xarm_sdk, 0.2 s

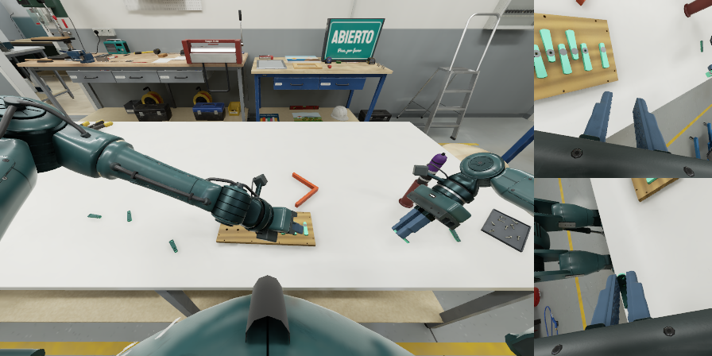R 370 -336 134, -25 62 -74, 92 -9 -38, 10. L 380 -67 129, 24 -64 -74, -42 -75 51, 27. Base. Head 0 42. Camera 113 0 544, 74 0 -67, 0 -100 0
right.set_servo_cartesian([370.5, -336.4, 134.5, -152.9, -33.2, 69.0])
right.set_gripper_position(79)
left.set_servo_cartesian([379.5, -66.6, 128.7, 145.2, -26.5, -12.3])
left.set_gripper_position(206)
base.move(0.0, 0.0, 0.0)
head.move(0.1, 42.0)

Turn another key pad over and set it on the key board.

right.set_servo_cartesian([367.1, -297.1, 158.6, -142.0, -42.6, 63.3])
right.set_gripper_position(2)
left.set_servo_cartesian([364.0, -80.1, 149.4, 135.0, -36.4, -9.9])
base.move(0.0, 0.1, 0.0)
